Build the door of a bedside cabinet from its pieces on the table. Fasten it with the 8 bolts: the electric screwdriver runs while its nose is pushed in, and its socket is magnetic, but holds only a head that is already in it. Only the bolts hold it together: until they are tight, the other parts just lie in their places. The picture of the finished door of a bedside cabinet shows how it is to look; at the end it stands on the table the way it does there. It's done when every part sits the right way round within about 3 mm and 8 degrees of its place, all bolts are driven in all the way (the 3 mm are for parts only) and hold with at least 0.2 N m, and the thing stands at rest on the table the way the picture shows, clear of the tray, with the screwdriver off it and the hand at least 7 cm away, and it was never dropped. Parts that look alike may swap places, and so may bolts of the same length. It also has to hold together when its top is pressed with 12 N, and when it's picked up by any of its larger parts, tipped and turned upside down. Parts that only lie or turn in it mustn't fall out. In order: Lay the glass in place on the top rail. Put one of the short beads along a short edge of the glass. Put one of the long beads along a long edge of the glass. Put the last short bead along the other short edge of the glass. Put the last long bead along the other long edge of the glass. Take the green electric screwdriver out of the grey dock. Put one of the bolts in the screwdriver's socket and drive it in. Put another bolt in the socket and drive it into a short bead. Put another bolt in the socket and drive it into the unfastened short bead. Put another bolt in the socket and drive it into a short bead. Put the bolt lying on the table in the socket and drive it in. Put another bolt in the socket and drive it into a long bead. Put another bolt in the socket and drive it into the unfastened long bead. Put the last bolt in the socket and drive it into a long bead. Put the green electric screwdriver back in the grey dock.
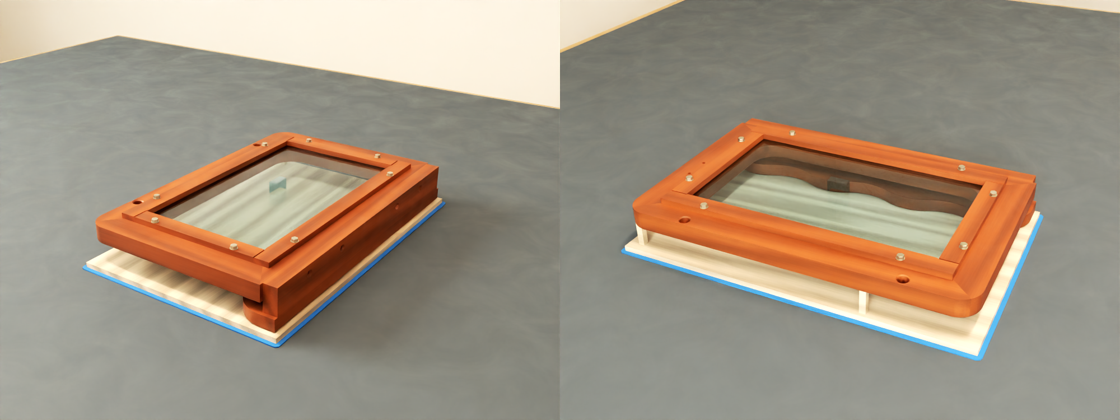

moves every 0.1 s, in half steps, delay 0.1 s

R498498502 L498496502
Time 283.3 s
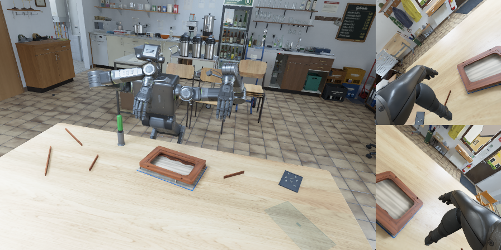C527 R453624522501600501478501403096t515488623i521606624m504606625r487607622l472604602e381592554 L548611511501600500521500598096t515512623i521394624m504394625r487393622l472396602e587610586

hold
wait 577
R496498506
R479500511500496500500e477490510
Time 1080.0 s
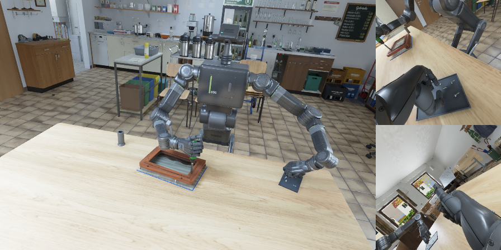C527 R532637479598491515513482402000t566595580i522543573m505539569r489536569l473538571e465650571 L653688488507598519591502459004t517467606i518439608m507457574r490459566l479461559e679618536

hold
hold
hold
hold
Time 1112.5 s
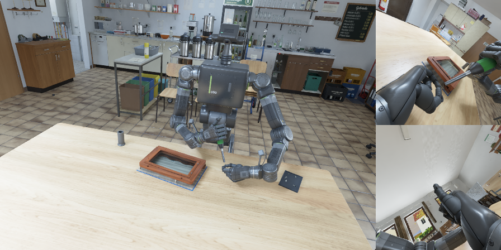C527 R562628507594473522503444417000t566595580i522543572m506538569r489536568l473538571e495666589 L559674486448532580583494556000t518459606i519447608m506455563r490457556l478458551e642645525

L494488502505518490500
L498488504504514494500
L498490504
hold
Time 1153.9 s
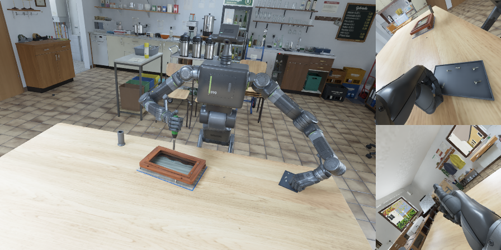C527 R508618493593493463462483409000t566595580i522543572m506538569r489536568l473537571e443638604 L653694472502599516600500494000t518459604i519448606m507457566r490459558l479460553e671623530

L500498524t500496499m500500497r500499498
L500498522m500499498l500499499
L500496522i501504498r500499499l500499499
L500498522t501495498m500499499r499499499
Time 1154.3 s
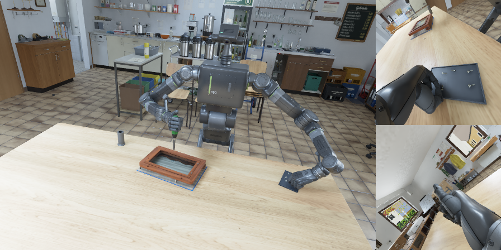C527 R508618493593493463462483409000t566595580i522543572m506538569r489536568l473537571e443638604 L653694475502599516600499494000t518459605i519448607m507456563r490459557l479459552e675623534

L500496522r499499499l500499499
L500498522r500499499
L502498524
L500500524
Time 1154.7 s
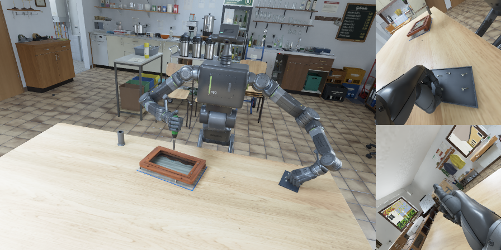C527 R508618493593493463462483409000t566595580i522543572m506538569r489536568l473537571e443638604 L654694480502599516600499494000t518459605i520448607m507455563r490458556l478458551e678621538

L500498524
L500498524
L500498522t500496498i500504498
L501496514
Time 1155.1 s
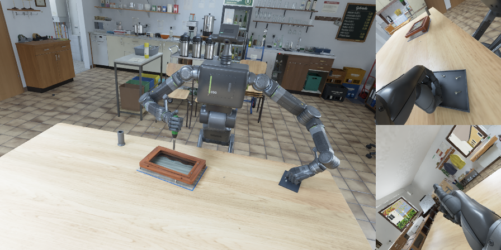C527 R508618493593493463462483409000t566595580i522543572m506538569r489536568l473537571e443638604 L654694484502599516600499494000t518459605i519448607m507455563r490457556l478458551e681619541

L500494504
L498484498t500497498i500502499m500500501r500500501l500501501
L498474496502502500500t500499500i500501500m500502504r500500503l501501503
L495470492504504502500t500507501i499493501m500501506r500502509l500501505
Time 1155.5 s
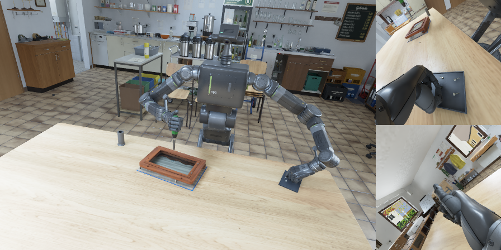C527 R508618493593493463462483409000t566595580i522543572m506538569r489536568l473537571e443638604 L654691484501599516600500493000t518459605i519448607m507456564r490458557l478459552e682618542

L489472485508508503500t500508502i499492501m499501509r500501506l500502505
L489482485506508502500t500507501l500501503
Lt500503500m500500505r500500502l500500502
Ll500500502
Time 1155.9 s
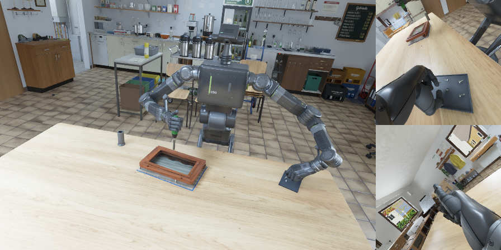C527 R508618493593493463462483409000t566595580i522543572m506538569r489536568l473537571e443638604 L653688482501598519599501489003t517466607i518440608m506457573r490459563l478460557e680619538

hold
Lr500501502l501501502
hold
hold
Ll500500501
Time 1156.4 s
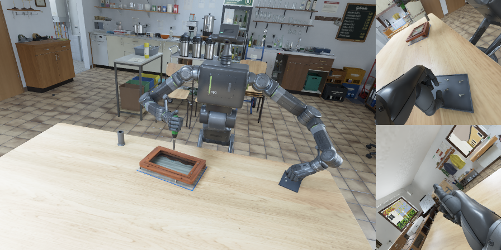C527 R508618493593493463462483409000t566595580i522543572m506538569r489536568l473537571e443638604 L653688482501598519599501489003t518467606i518440608m507457574r490460566l479461560e680619538

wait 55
L500502504
L501512512502500500500
L503522516
L503524514
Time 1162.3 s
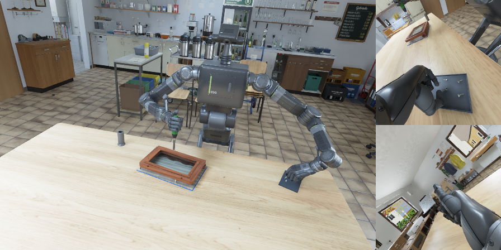C527 R508618493593493463462483409000t566595580i522543572m506538569r489536568l473537571e443638604 L653690484501598520599502489003t518467606i518440608m507457574r490460566l479461560e680620539

L501520508500498500500
L500514504
L498510502
L498508502
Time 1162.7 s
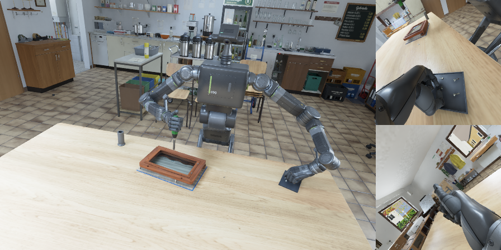C527 R508618493593493463462483409000t566595580i522543572m506538569r489536568l473537571e443638604 L654693485500598520599502490003t518467606i518440608m507457574r490460566l479461560e679621540

L498508502
L500508502
L500506502
hold
